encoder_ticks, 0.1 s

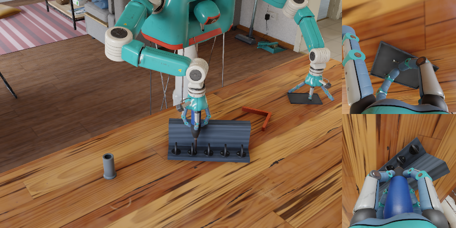R joints 46 70 -55 96 79 -79 -104, 449 -407 912, 1 0 -100, -75 66 0, 28, tips 0 -20 123, 20 0 122, 0 21 123, -21 0 122. L joints 64 38 -90 57 -91 59 -33, 532 292 781, 0 0 -100, 42 -91 0, 4, tips 0 9 111, 96 0 108, 0 -9 111, -96 0 109. Torso joints 520. Base. Camera 1240 -1269 1702, -62 57 -54, 68 73 0
2570,2841,1417,3137,2943,1148,860,28,0,-20,123,20,0,122,0,21,123,-21,0,122,2776,2482,1021,2700,1016,2715,1675,4,0,9,111,96,0,108,0,-9,111,-96,0,109,520,0,0,2048

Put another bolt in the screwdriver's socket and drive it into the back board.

2567,2837,1414,3133,2939,1151,859,13,0,12,101,-21,1,88,2,-22,86,18,1,90,2777,2481,1021,2698,1017,2716,1674,4,0,9,111,96,0,108,0,-9,111,-97,0,109,520,0,0,2048
